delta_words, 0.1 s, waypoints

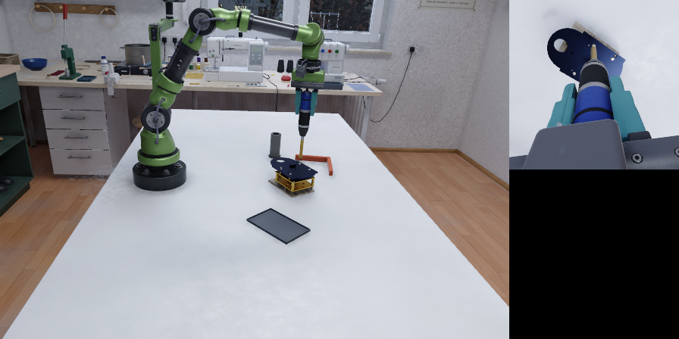R 169 323 1189, 0 100 1, 98 0 -21, 34. Camera 571, 2 41 91, 100 -4 0

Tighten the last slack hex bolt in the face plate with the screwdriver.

R down 7 close 34
